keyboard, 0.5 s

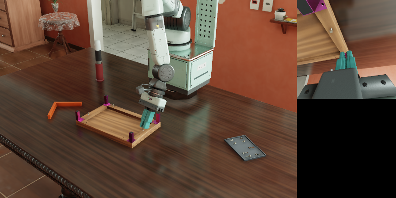R -19 745 1228, -33 88 -35, 76 3 -65, 6. Camera 815, 0 46 89, 100 0 0

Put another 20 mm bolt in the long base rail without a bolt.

> a58 f11 w4 k8 q4 j7 x3
